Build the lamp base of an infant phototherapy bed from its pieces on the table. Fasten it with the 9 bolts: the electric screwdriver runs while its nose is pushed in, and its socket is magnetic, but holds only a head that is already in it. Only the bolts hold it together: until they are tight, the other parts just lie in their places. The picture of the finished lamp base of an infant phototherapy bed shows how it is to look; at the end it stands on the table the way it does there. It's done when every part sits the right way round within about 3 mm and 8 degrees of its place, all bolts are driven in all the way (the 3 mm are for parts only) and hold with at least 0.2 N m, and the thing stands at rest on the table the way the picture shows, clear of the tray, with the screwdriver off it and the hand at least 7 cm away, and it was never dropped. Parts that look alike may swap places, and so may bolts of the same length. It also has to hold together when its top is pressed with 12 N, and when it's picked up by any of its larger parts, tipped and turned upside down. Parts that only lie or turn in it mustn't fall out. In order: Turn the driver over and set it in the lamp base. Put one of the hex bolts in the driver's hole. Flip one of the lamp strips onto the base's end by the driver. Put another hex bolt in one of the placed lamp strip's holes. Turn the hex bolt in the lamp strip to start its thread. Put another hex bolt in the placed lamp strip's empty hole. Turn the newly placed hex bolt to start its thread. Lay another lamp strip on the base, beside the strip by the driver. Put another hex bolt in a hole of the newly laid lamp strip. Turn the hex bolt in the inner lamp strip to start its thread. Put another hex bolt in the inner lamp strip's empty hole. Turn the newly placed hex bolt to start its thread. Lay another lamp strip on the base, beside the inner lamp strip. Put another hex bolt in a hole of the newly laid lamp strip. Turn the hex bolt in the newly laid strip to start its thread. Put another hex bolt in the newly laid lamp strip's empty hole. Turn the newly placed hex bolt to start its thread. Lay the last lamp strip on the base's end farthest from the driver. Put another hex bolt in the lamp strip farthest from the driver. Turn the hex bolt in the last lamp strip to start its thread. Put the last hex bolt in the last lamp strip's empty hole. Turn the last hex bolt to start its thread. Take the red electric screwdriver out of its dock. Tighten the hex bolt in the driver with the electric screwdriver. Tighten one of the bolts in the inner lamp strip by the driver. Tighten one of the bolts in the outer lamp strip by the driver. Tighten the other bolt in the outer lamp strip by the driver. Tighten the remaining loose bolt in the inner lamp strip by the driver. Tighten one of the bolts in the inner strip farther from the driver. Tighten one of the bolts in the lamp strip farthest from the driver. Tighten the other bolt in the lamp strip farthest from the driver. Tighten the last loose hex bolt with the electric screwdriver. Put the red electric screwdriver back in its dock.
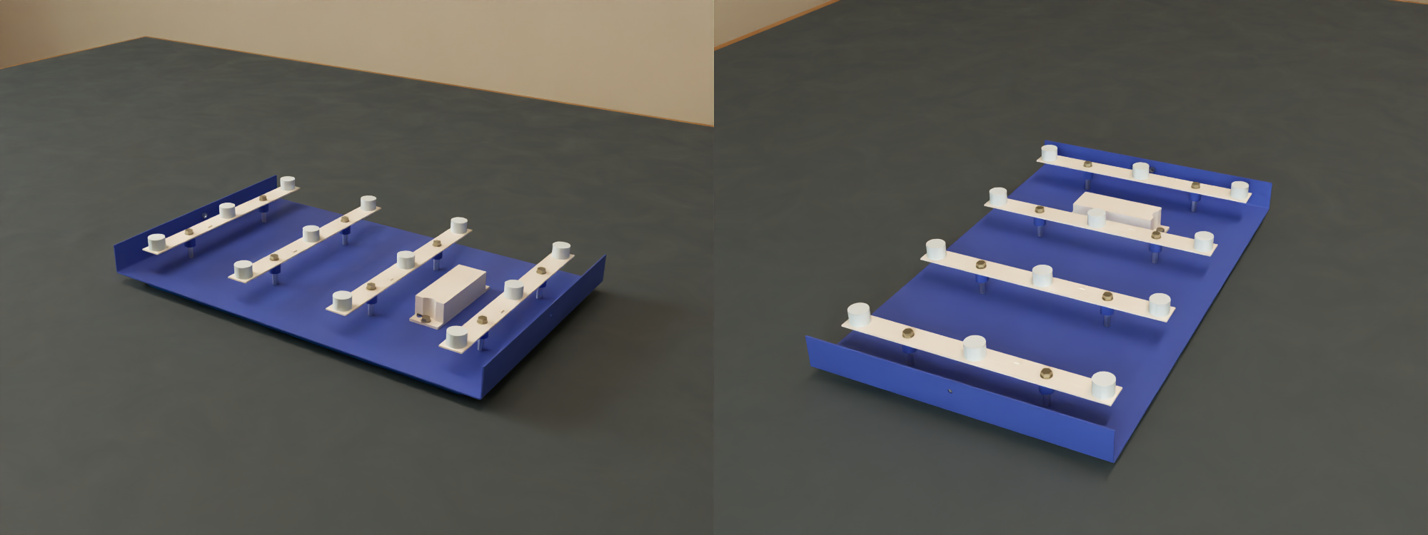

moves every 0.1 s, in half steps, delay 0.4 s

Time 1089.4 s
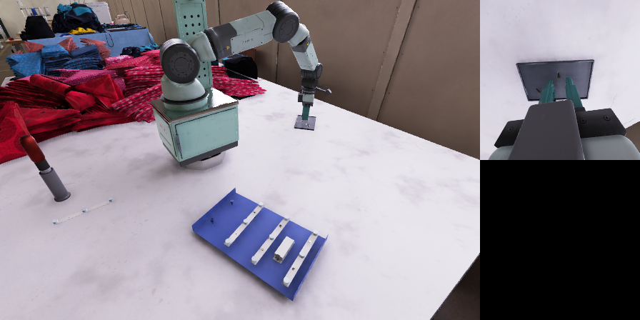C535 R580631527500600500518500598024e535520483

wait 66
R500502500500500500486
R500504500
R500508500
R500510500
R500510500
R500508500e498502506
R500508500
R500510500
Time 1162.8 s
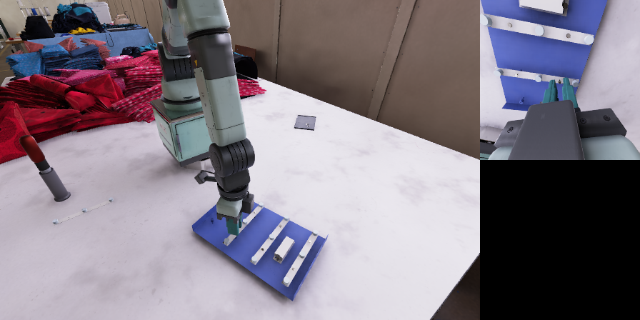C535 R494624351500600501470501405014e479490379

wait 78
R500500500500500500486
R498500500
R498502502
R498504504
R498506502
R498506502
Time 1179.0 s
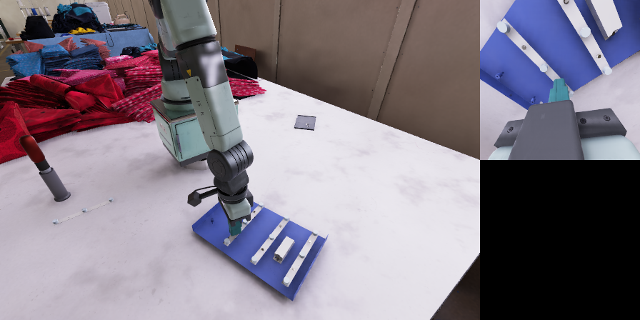C535 R494627351500600500531500405000e473493375

R500502500500600502500
R500504500500600500500
R500504500500600500500
R500502500500598500500
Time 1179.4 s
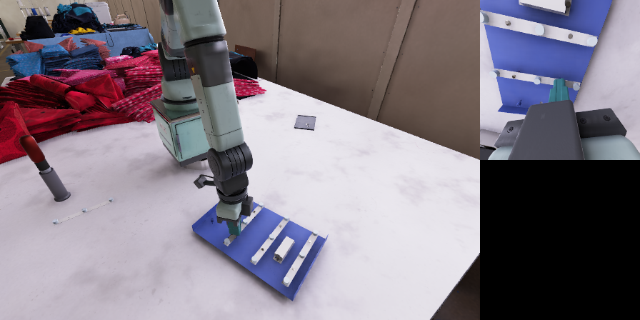C535 R494627351501600500464501407000e478492377

R500502500500598500500
R500502500500600500500
R500504500500598502500
R500504500500600502500
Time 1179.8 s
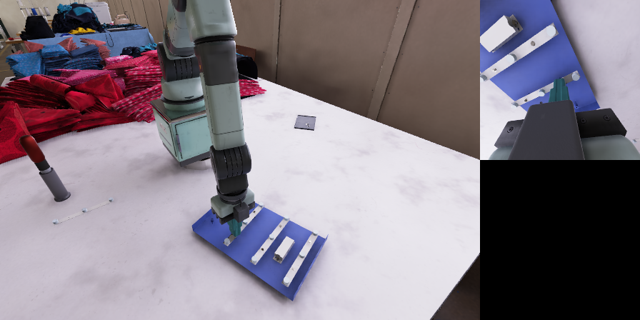C535 R494627351500600500412500452000e484492379

R500502500500596500500
R500502500500564500500
hold
hold
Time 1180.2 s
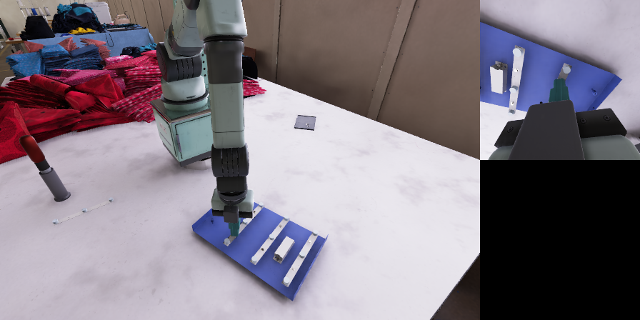C535 R494627351500600500402500520000e489493382

hold
Re490500493
hold
hold
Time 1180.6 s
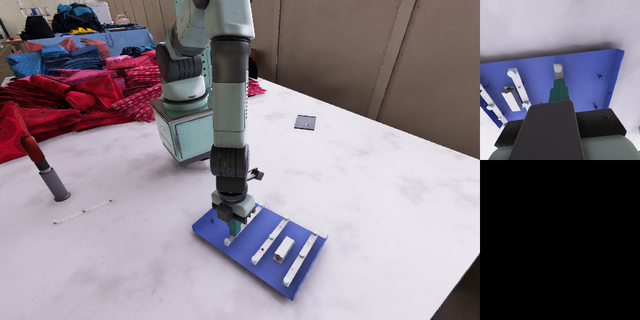C535 R494627351500600500416500555000e493493384

hold
hold
hold
hold
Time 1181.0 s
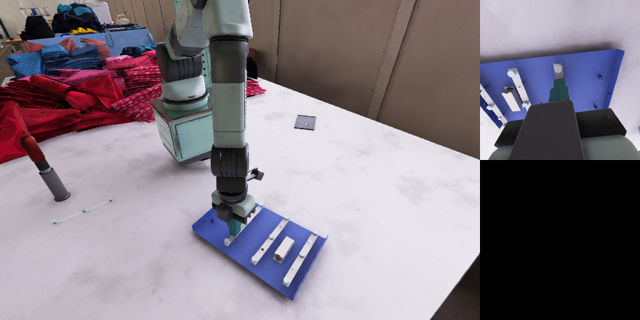C535 R494627351500600500416500555000e492493383

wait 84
R500496500500500500500
R500486500
R498472500
R492462499500494500500
R478456501500484500500
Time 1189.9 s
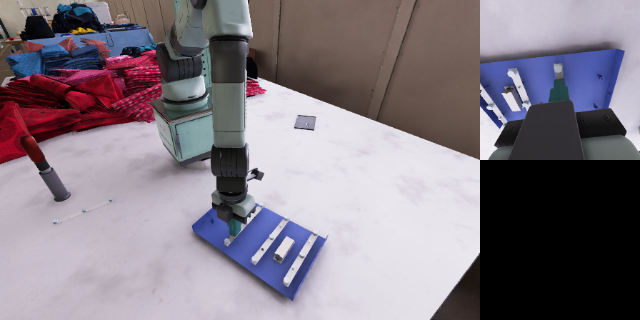C535 R494627351500600500416500555000e492493383

R458458503500472500500
R431470508500456500500
R409482510502442500527
R397492514502432500500
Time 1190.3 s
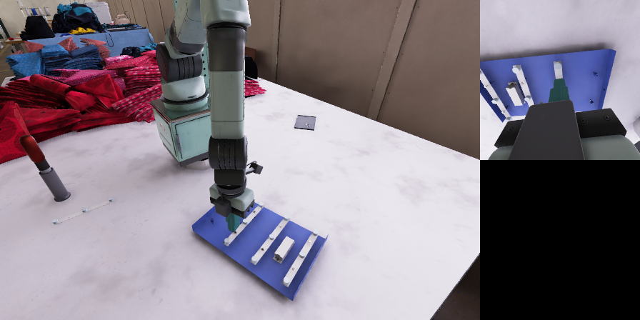C535 R492619351500600500414500551000e490487386

R393496513500430500500
R391498517500430500500
R389496519500428500500
R388498521500428500500
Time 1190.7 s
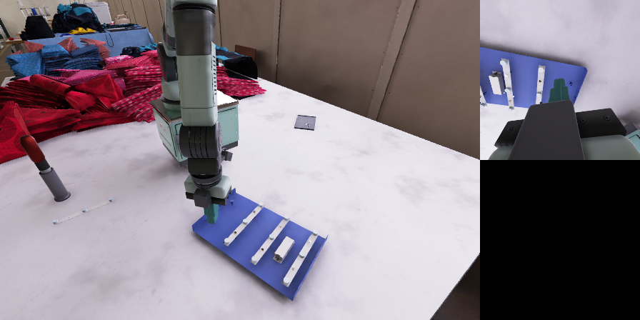C535 R475615353500600500401500515004e474481384

R388500523500428500500
R390502525500428500500
R392504525500428500500
R390508525500428500500
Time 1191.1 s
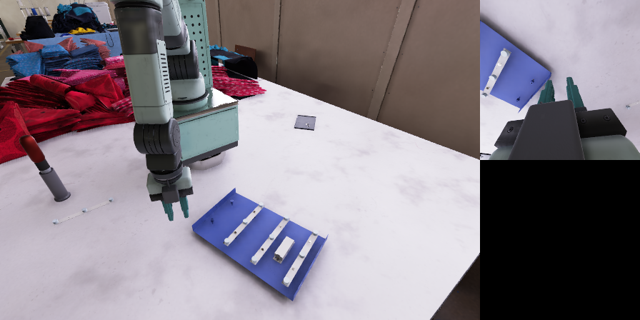C535 R455614356500600500404500471027e458479383

R394512529502430500500
R392516533500428500500
R396518534500428500500
R391520537500428500500
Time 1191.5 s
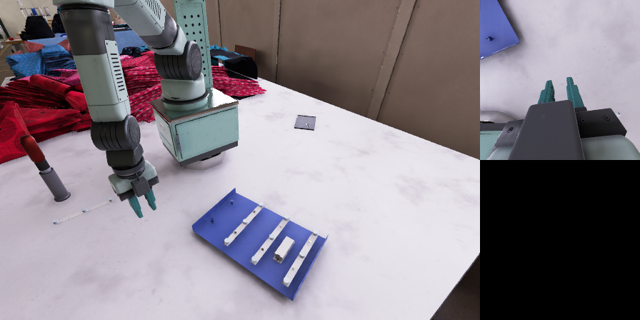C535 R433615361500600500431500427027e436478385

R393520537500428500500
R391522541500428500500
R391522537500428500500
R398524536500432500500
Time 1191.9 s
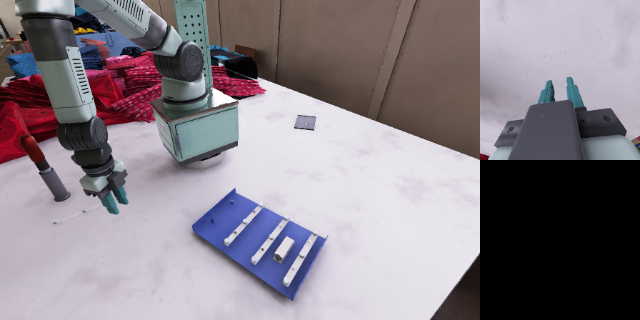C535 R411618367500600500476500403027e416481390

R406526532500438500500
R426528527498450500500
R449524521498464500500
R473520512500480500500
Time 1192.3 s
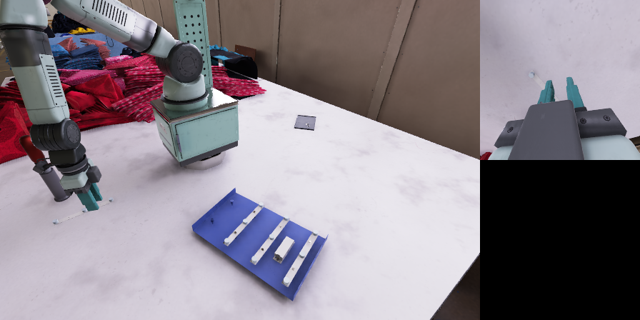C535 R386623376500600501531501405027e391489405

R486514505500492500500
R498508502500498500500
hold
hold
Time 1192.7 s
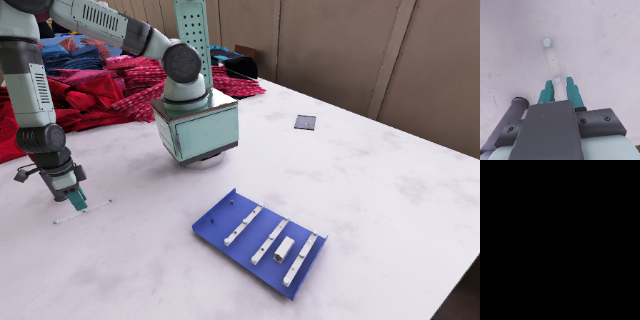C535 R375628380501600500555500417027e381495413

hold
hold
hold
hold
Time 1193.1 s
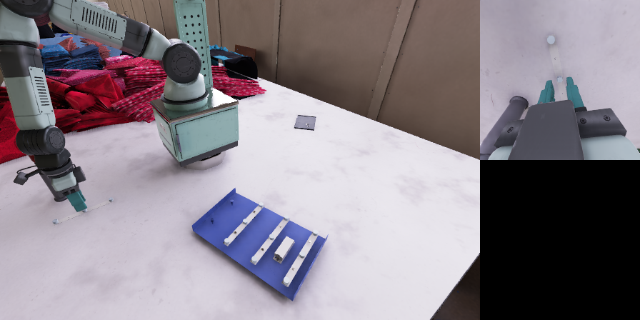C535 R374629380501600500557500418027e380496414

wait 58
R498502500
R498506500
R498510502
R500512500
R502510500
R502510500
R502510502
